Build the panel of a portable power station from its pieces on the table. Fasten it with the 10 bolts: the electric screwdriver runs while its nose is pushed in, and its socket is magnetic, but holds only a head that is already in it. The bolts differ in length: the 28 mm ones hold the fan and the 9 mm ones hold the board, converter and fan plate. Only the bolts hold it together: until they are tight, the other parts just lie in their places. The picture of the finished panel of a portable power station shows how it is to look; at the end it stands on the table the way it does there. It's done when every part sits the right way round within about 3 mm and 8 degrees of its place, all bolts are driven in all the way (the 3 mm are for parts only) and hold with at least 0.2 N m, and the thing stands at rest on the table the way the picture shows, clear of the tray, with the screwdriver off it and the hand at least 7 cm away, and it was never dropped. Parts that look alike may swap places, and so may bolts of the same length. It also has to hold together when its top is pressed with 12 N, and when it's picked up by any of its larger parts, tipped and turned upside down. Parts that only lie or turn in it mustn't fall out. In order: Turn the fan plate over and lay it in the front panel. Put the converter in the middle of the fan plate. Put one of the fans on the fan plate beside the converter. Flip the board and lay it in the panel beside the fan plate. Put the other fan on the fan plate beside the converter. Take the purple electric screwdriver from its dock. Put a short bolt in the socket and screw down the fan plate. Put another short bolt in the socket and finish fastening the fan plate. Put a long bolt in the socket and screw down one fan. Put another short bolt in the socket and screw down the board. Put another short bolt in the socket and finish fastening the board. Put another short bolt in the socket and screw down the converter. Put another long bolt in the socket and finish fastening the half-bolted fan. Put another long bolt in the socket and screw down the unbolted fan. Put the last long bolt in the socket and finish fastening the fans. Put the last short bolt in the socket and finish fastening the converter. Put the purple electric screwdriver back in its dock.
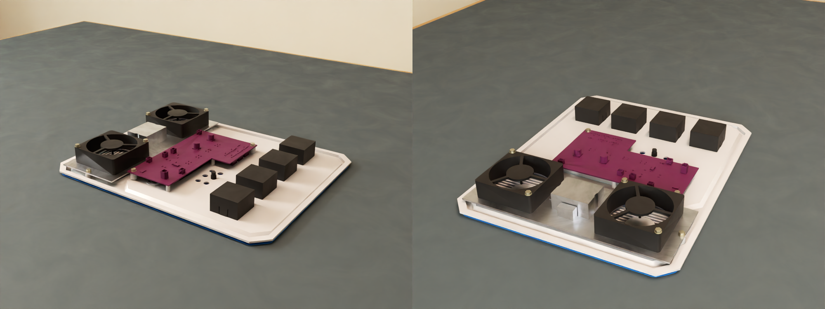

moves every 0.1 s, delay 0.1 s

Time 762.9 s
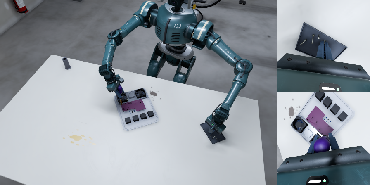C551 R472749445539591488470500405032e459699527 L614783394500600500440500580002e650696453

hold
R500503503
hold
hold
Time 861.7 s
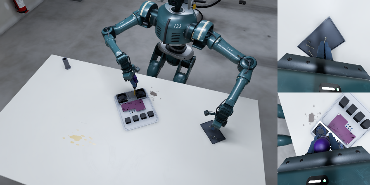C551 R495747467539591488471500404032e447702544 L616778399496600503554500584002e656693458

R512473497497491495500 L452479532511497515500
R517480494496487493500 L450479534512496516500
R520485493495485492500 L450480535512496516500
R521487493494485491500 L450480534512496515500
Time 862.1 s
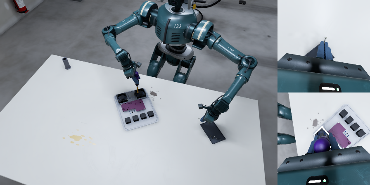C551 R500738465547588490482498402032e448699540 L597770411476595518550497586002e656693458

R522487493493485491500 L449480534513496515500e494499495
R521488492492485491500 L450479533513496515500
R521487492492485490500 L450478533513497515500
R520487493492486490500 L453481532511497513500
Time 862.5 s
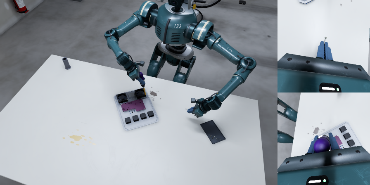C551 R509734460559581494504490401032e453702534 L577764424455583533547491588002e654694456

R521486493491486490500 L458487529509497511500
R521487493491487490500 L466493523507498508500
R522486493491487490500 L478498516504499505500
R521486493490488490500 L487500511
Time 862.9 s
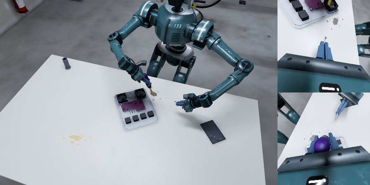C551 R518730456571571499521478405032e460704528 L560760435442570542545485588002e651697454

R521486492490488489500
R520487493490489489500 L498497504
R520489493490490490500
R519492494491491491500
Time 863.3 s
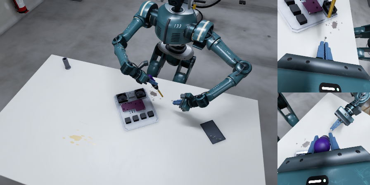C551 R527727451580560504533462414032e468706522 L557761437441568543545484588002e650698453

R516498496494494494500
R513502498496497497500 L500495503
R508503500
R504500502
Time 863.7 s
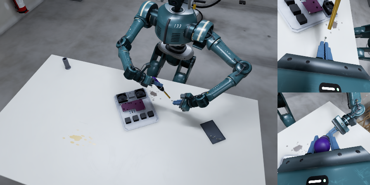C551 R534728447585553506536451421032e474707518 L557761437441568543545484588002e650698453

hold
hold
hold
R499495503
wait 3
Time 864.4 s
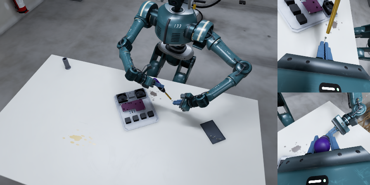C551 R535729447585553506536451421032e475708518 L557761437441568543545484588002e650698453

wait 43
R500495503
R501498500500499499500
R503501498501499500500
R503500499
R503499502500500500500
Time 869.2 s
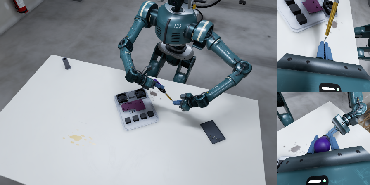C551 R536730446585552508537452421032e478707516 L557761437441568543545484588002e650698453

R501498503
R501497503
R500496503
R499496503 L499493503
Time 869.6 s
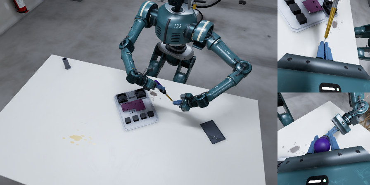C551 R537732445585552508537452420032e479708516 L557761437441568543545484588002e650698453

R499496503
R500496502
hold
R501495502
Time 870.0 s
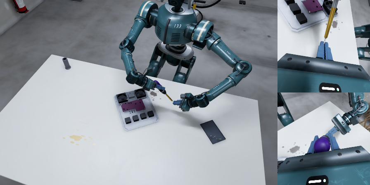C551 R537732445585552508537452420032e479708516 L557762437441569542545484588002e650698453

R501495503
R502495504
R501496505
R500497504500501500500
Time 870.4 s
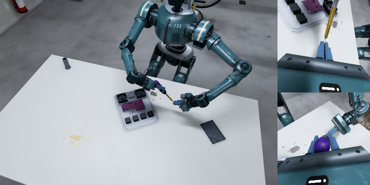C551 R537732445585552508537452420032e479707516 L557761437441569543545484588002e650698453

R500497502504505499500
R501496501509512497500
R501495500515520496500
R501495499520526495500
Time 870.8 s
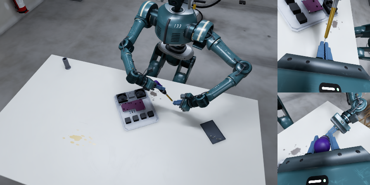C551 R537732445586550505530457415032e478709517 L557762437441569543545484588002e650698453

R500495499523529494500
R500495499523530493500
R499495499523530494500
R499495499523530494500
